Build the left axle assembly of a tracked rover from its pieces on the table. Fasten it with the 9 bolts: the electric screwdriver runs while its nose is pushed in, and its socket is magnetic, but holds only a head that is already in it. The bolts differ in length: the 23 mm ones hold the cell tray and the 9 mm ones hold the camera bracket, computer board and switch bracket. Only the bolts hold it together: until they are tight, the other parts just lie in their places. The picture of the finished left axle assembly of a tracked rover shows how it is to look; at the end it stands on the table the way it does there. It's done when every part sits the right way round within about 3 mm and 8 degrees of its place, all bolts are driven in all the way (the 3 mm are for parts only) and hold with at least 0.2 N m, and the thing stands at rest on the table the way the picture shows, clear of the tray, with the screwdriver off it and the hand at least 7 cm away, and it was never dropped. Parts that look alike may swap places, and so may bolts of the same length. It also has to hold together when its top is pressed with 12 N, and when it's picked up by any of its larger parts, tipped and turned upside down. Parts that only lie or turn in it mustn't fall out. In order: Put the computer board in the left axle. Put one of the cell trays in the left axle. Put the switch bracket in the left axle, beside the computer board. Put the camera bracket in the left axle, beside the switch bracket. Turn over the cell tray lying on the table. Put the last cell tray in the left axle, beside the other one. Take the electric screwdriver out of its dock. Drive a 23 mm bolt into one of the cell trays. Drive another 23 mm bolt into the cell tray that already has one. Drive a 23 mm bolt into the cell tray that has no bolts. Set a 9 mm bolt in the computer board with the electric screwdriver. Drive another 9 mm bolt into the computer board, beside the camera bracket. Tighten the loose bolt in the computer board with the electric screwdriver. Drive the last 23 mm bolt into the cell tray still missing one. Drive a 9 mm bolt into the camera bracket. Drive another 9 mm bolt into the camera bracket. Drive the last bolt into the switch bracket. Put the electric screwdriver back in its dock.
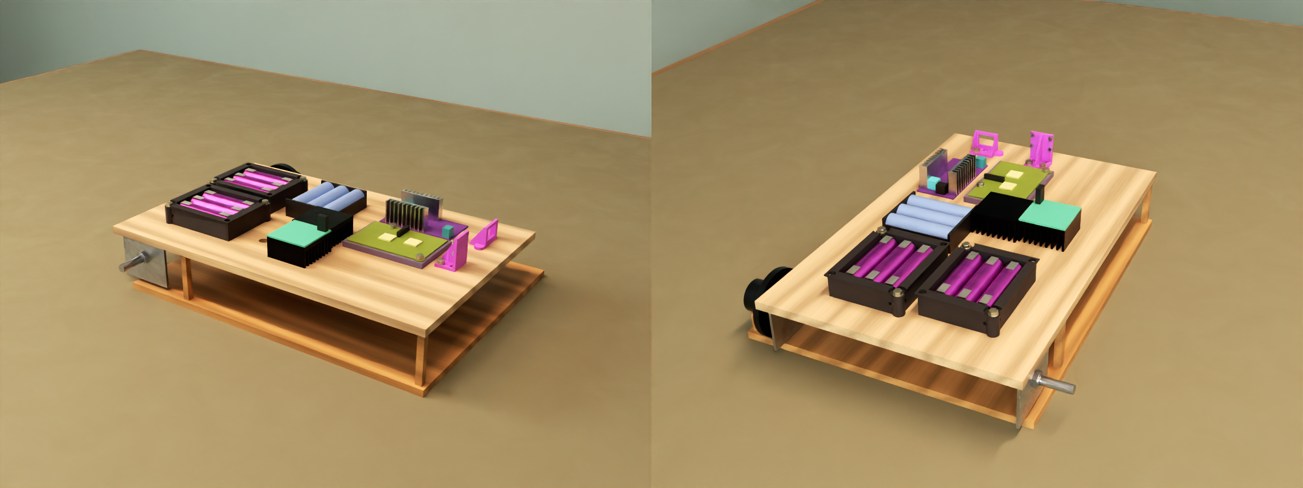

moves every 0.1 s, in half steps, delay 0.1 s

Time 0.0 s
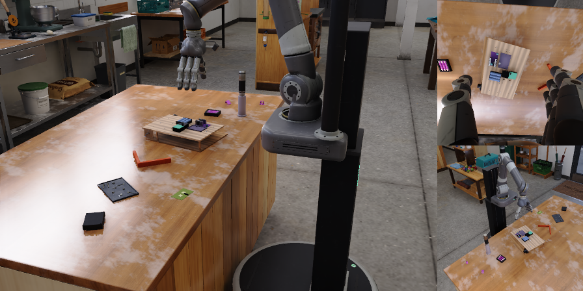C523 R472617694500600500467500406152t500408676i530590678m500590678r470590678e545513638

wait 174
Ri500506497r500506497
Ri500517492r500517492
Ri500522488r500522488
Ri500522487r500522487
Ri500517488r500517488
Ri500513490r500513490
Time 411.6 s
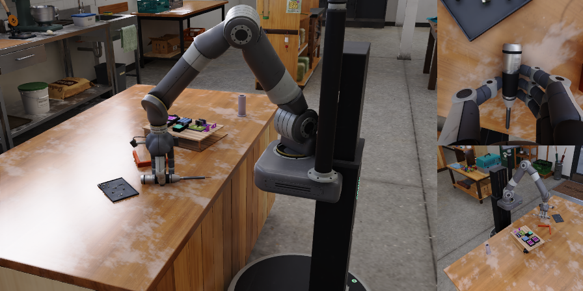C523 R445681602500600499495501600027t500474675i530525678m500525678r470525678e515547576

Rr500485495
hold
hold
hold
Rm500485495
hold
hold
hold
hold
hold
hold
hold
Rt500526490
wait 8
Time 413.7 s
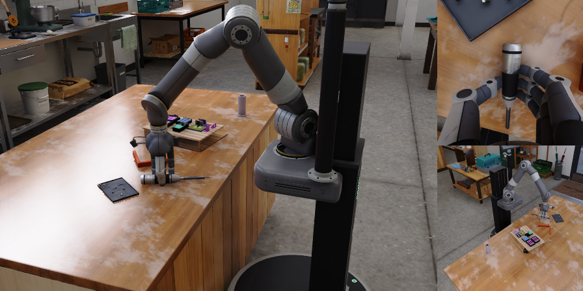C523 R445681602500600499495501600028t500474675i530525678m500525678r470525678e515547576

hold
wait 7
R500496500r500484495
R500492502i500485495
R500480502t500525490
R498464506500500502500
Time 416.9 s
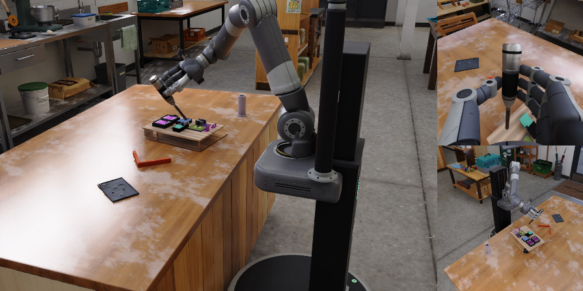C523 R444623680420552472467500594027t500474675i530525678m500524678r470524677e526541615

R518488589489492527500
R516490593487494529500
R515494595487494529500e485568613
R517496601487492529500
R517498605487492531500
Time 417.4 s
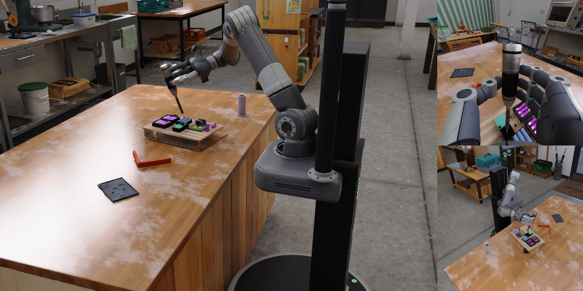C523 R448619706412528462460500592027t500474675i530525678m500524678r470524677e518556643

R519500599487494529500
R516504587487496525500
R511508562491498518500
R506514534494498510500
R499512512496500506500
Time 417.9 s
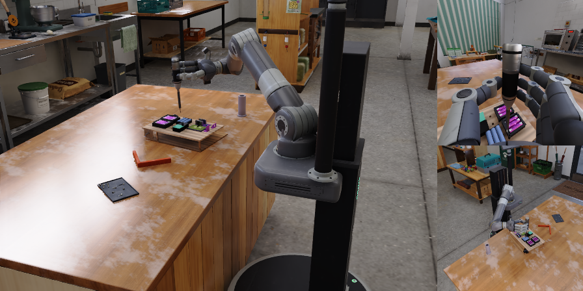C523 R452620730411503454454500589027t500474675i530525678m500524678r470524677e524579671

R496508502
R498504500500502500500
R500500498
hold
hold
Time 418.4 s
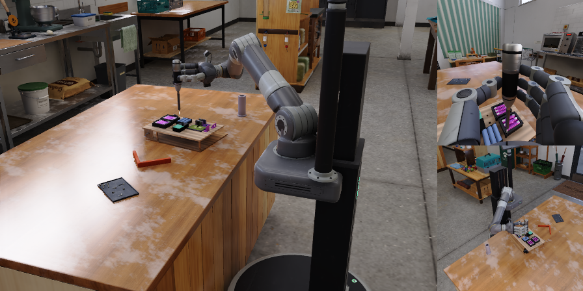C523 R452623732411500454454500589027t500474675i530525678m500524678r470524677e525582674

hold
Ri500485494
hold
hold
Ri500485495
hold
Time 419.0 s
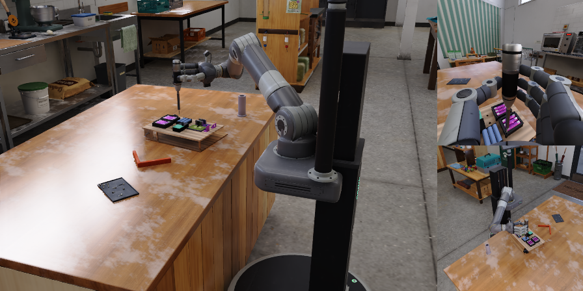C523 R452623732411500454454500589027t500474675i530524677m500524678r470524677e524582674

hold
hold
hold
hold
hold
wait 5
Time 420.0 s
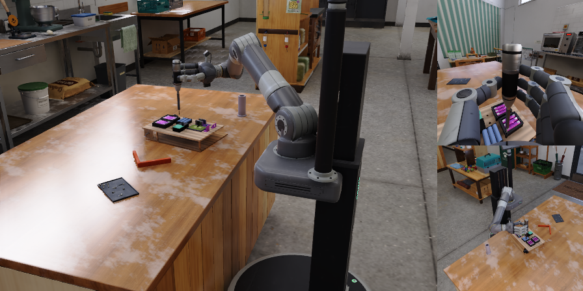C523 R452623732411500454454500589027t500474675i530524677m500524678r470524677e524582674

hold
hold
hold
hold
hold
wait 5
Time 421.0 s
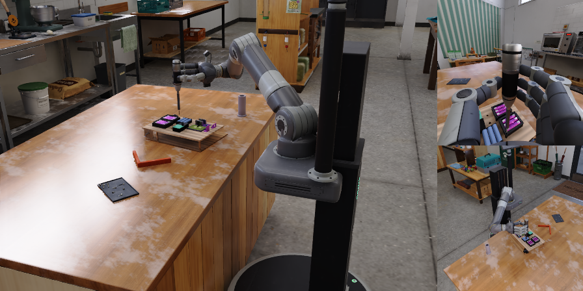C523 R452623732411500454454500589027t500474675i530524677m500524678r470524677e524582674

hold
hold
hold
hold
hold
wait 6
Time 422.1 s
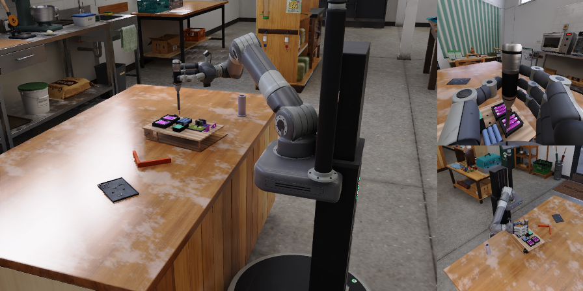C523 R452623732411500454454500589027t500474675i530524677m500524678r470524677e524582674

Rt500525491
hold
R500502498
R500510498
R498514498
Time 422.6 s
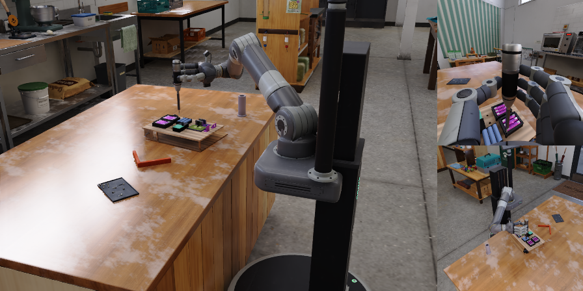C523 R452623732411500454454500589027t500473676i530524677m500524678r470524677e524582674

R498516498e492510502
R500512498
R498508498
hold
R500500498
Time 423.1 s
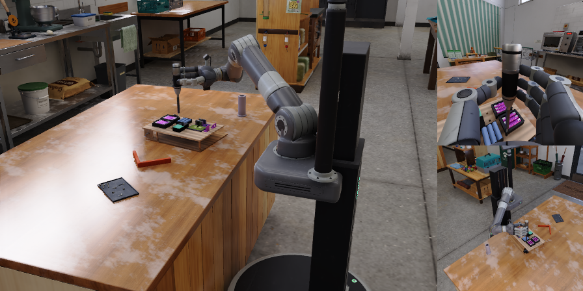C523 R452627732411500454454500589027t500473676i530524677m500524678r470524677e523584674

hold
hold
R500498500
Rm500486496
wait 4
Rt500526490
hold
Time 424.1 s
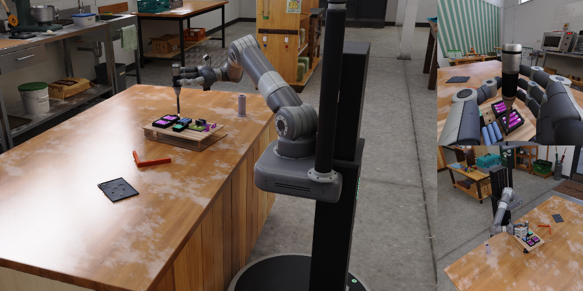C523 R452627732411500454454500589027t500473676i530524677m500524678r470524677e523584674

hold
hold
hold
hold
hold
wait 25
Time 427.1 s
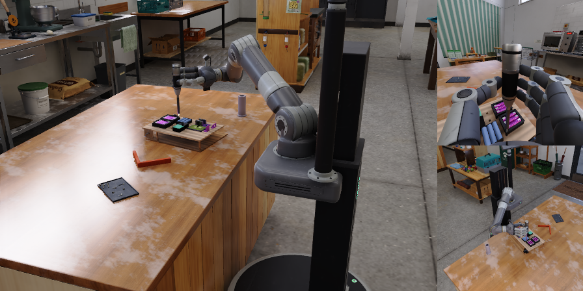C523 R452627732411500454454500589027t500473676i530524677m500524678r470524677e523584674

hold
R500500500
R500502500
R500506500
R500506498
R500506498
R500506498
